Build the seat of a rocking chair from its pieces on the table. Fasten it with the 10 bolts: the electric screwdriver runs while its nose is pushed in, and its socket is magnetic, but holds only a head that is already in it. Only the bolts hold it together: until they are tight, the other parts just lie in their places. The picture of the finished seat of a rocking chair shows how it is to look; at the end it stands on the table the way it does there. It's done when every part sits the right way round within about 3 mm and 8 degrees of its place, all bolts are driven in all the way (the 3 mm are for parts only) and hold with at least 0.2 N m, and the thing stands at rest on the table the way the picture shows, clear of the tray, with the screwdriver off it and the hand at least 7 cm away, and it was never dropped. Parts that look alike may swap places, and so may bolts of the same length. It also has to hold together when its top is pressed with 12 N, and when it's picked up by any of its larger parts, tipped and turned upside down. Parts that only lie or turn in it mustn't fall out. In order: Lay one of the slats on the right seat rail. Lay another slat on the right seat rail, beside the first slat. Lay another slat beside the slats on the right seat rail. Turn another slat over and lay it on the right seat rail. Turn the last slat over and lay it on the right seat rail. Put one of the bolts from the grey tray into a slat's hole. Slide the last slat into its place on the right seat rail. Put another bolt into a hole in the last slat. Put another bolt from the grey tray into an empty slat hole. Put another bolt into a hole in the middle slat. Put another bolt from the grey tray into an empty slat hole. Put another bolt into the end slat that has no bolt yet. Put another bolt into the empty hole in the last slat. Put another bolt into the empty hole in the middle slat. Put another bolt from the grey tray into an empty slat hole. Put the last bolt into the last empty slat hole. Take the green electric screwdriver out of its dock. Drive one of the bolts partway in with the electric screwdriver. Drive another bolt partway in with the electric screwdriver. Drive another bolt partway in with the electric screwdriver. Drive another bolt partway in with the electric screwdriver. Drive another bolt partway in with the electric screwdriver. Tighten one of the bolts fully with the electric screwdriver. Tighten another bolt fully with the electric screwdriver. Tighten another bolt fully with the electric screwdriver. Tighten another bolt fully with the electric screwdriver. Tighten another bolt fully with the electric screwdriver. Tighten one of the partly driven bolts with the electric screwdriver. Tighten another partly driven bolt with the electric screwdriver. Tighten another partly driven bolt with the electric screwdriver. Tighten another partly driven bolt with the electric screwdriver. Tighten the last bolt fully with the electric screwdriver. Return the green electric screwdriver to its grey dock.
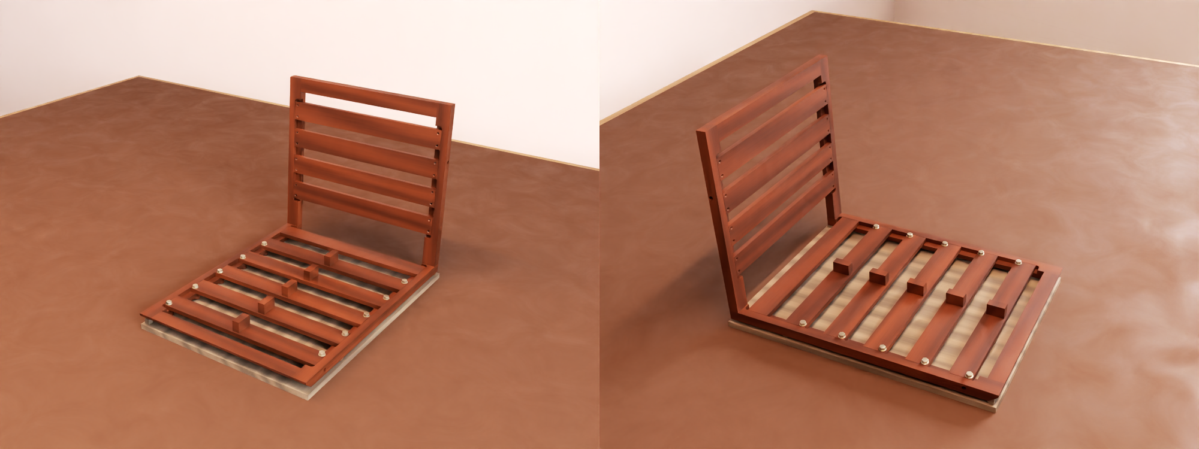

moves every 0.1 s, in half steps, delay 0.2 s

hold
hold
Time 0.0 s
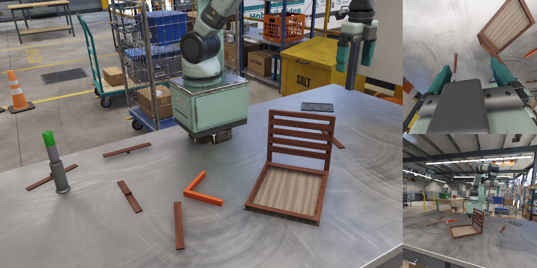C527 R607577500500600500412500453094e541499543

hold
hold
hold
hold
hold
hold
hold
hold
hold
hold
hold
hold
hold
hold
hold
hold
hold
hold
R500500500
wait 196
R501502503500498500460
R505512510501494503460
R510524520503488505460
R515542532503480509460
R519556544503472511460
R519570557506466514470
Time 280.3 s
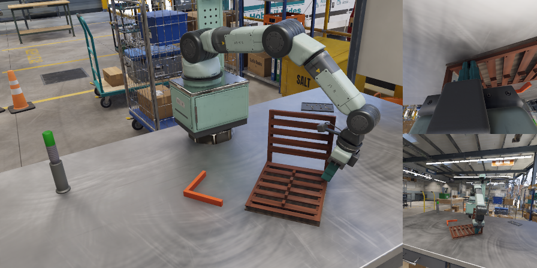C527 R589659479472594519445500417006e557555512

hold
hold
hold
R503504499
hold
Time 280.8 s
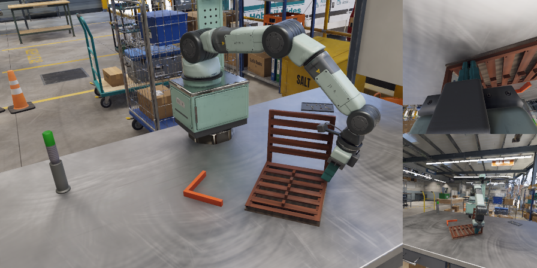C527 R589659479472594519445500417006e557555512

R500500500
R500500500
hold
hold
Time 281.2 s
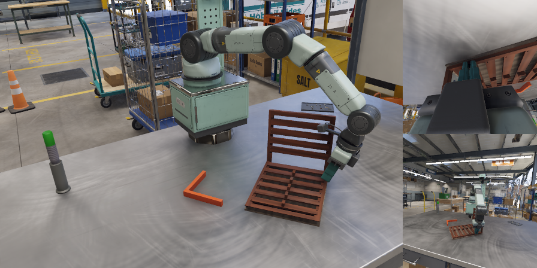C527 R589659479471594519445500417006e557555512

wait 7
R503500499
R505492497
R510486495498500499500
R514486494
R514492494
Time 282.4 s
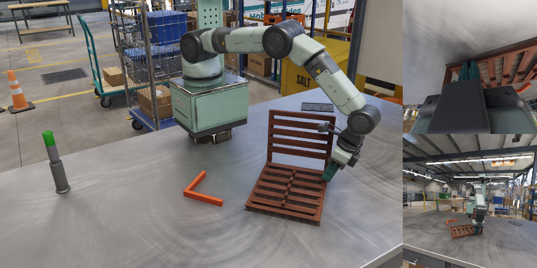C527 R589659479471594519445500417006e557555512

hold
R503500499
hold
hold
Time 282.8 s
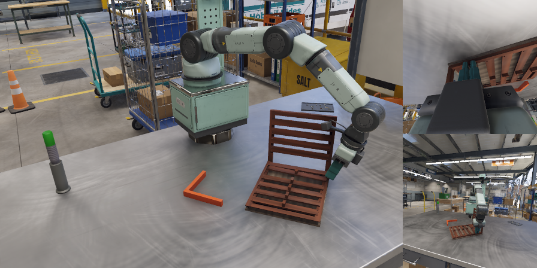C527 R591657478472594518445500417006e558556512

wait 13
R499500502
R498502506
R499504510
R496504511
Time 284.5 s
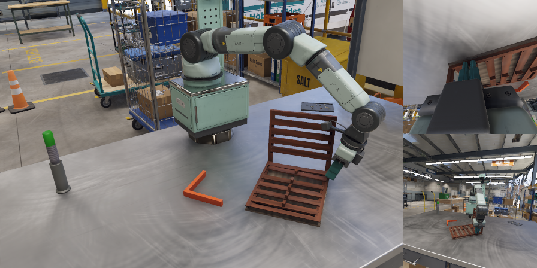C527 R591657478472594518445500417006e558556512

R494506511
R493508508
R500500500
hold
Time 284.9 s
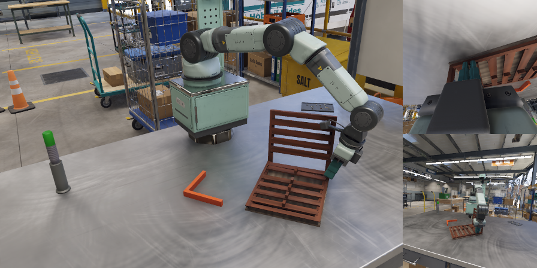C527 R591657479472594518445500417006e558554513

hold
R500502500
hold
hold
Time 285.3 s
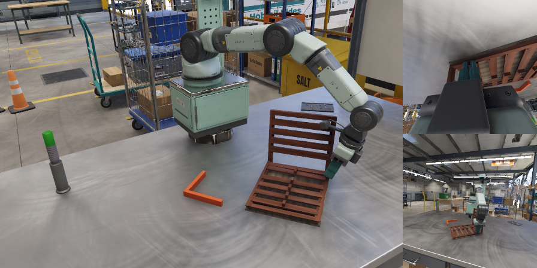C527 R591657479472594518445500417006e558554513

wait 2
R500502500
R494504500
R492504499
R492504499
R502500501
hold
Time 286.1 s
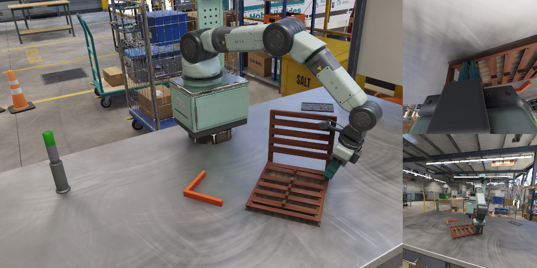C527 R590657479472594518445500417006e558554513

hold
hold
hold
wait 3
R501500503
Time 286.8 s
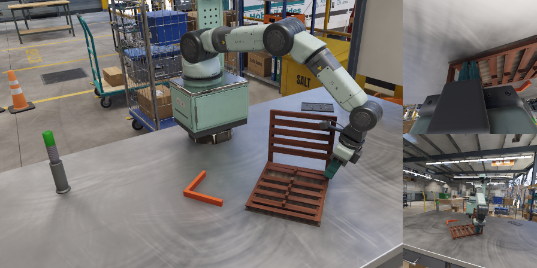C527 R591657480472594518445500417006e558554513

R503500505
hold
hold
R498502499
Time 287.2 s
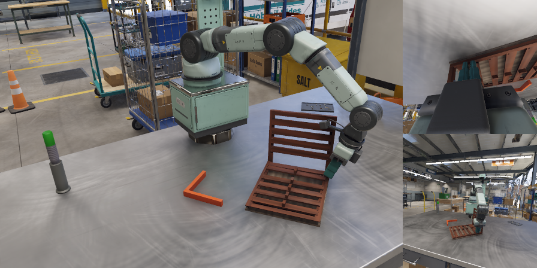C527 R591657480472594518445500417006e558554513

hold
R498504499
hold
R500504500
R500502500
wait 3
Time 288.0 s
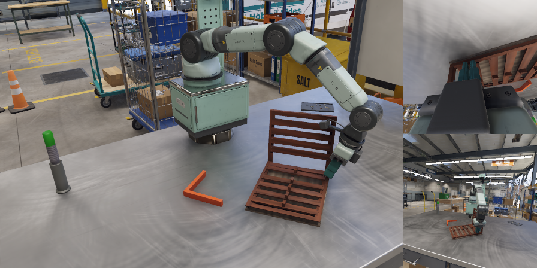C527 R591657480472594519445500417006e558554513

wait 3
R496504499
R492502498
R489500496
R490500497
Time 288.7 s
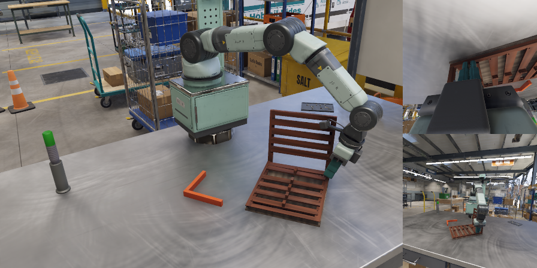C527 R591657480472594518445500417006e558554513

hold
hold
hold
R500502500
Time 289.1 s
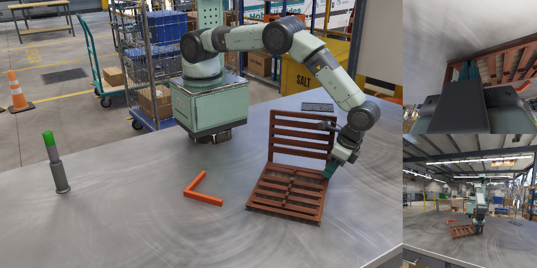C527 R589657479472594518445500417006e557553512

R502504501
hold
R500500500
hold
hold
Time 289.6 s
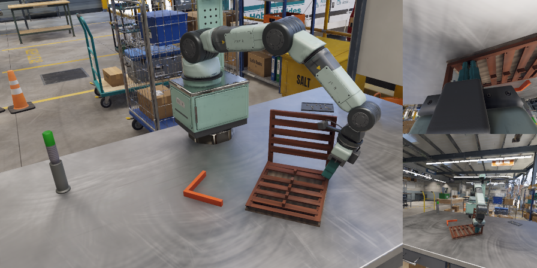C527 R589657479471594518445500417006e557553512

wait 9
R504498499
R509496497
R511500497
R509504499
hold
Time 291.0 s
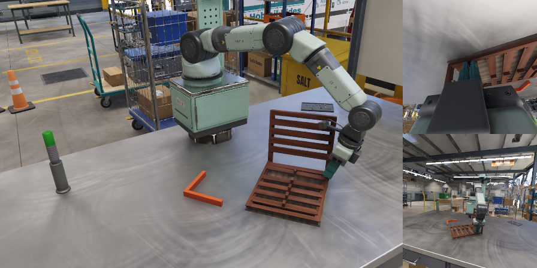C527 R590657479472594518445500417006e558553512

R502502501
hold
R500500500
hold
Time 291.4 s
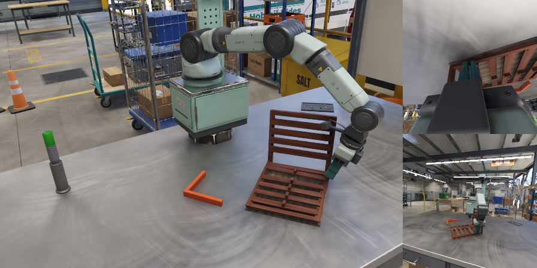C527 R591658479472594518445500417006e558555513

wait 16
R501498498
R499496496
R498498493
R498502493
R499504496
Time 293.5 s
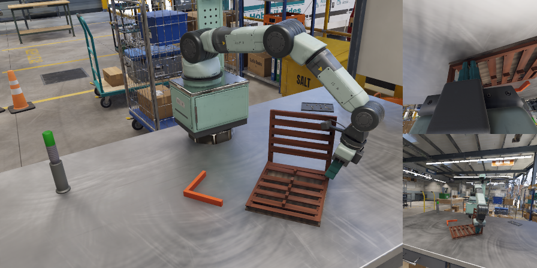C527 R591657478472594518445500417006e558555512

hold
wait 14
R501498503
R503496505
R502494507
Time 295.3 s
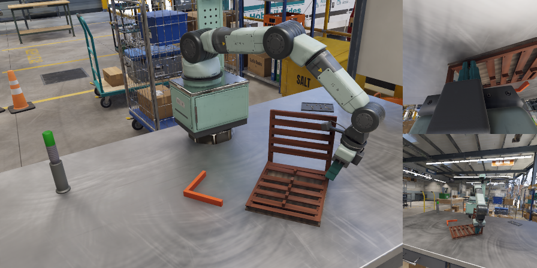C527 R591657478472594518445500417006e558556512

R499494508
R497498510
R496500507
R494502504
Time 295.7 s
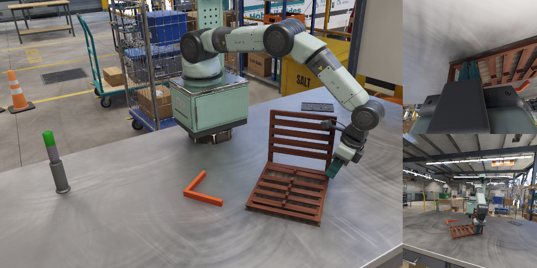C527 R591656479472594518445500417006e558554513

R495502503
R497504501
R498504499
R498504499
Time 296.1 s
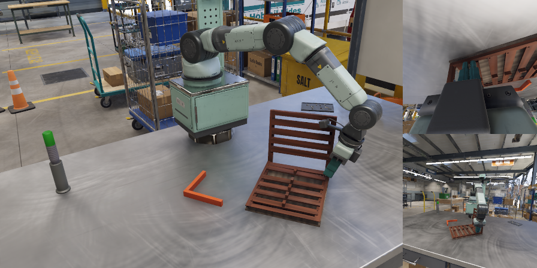C527 R590657480472594518445500417006e558553513

hold
R500502500
hold
hold
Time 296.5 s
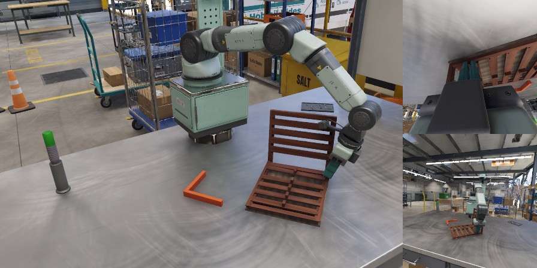C527 R590657480472594518445500417006e558553513

R500504500
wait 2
R499504502
hold
R498504499
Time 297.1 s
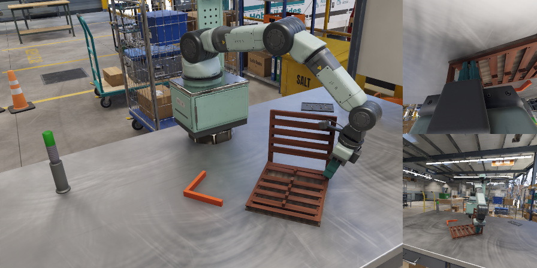C527 R590657480471594519445500417006e558553513

hold
hold
R501504498
hold
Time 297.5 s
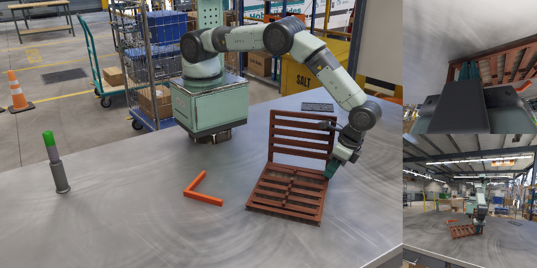C527 R590657480472594519445500417006e558553513

R500500500
R500502500
hold
hold
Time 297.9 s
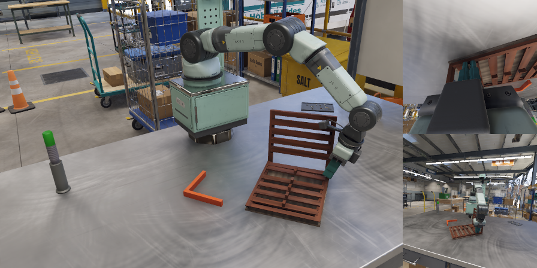C527 R590657480472594519445500417006e558553513

hold
hold
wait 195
R503500499
R503492499
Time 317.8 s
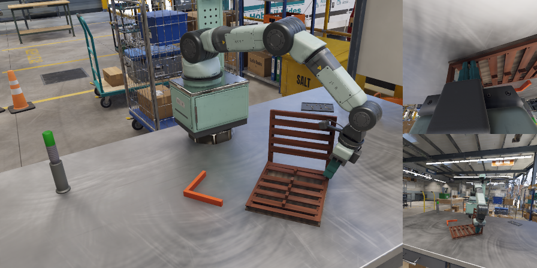C527 R590657480472594518445500417006e558553513

R500482494500498500500
R495472482500492500500
R490474465500486500500
R486484453500480500500
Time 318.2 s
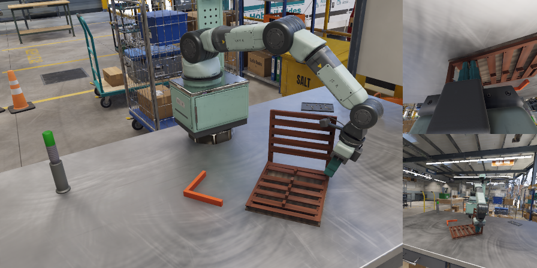C527 R590655479471594518446500416006e558553513

R486500453500480500500
R491518470500488500500
R496528486500494500500
R499524496
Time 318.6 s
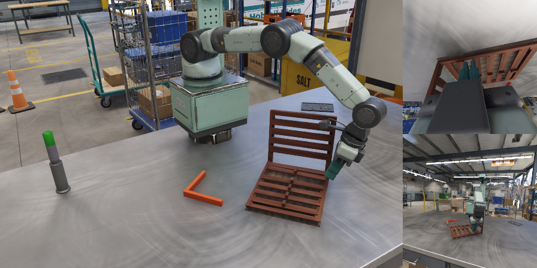C527 R588653470469594514458500409006e556554510

R501514498
hold
hold
hold
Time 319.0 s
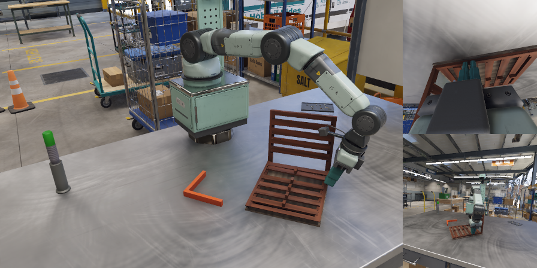C527 R587657469469594514459500409006e556559509

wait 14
R498500499
R496500499
R494500500
R491502503
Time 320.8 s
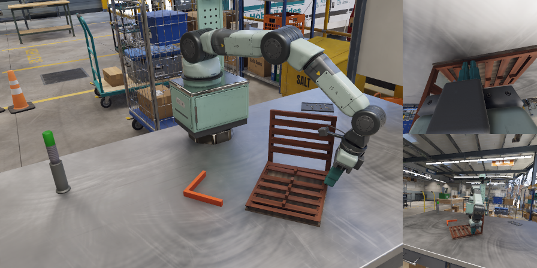C527 R587657469469594514459500409006e556559509

R492504504
R495504503
R497504501
hold
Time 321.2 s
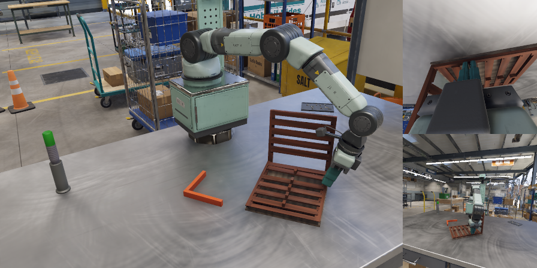C527 R586658469469594514459500409006e555558509

R498504499
hold
R500504500
hold
